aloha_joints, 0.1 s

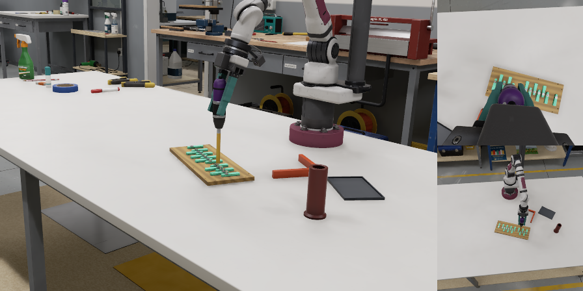R joints -9 25 103 -22 39 18, 471 50 932, 34 -6 -94, -17 -99 1, 32. Camera 1346 1030 1213, -64 -71 -27, -75 66 2
[-0.165, 0.442, 1.789, -0.389, 0.686, 0.319, 0.40]

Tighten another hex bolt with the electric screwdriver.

[-0.165, 0.443, 1.793, -0.389, 0.682, 0.322, 0.33]
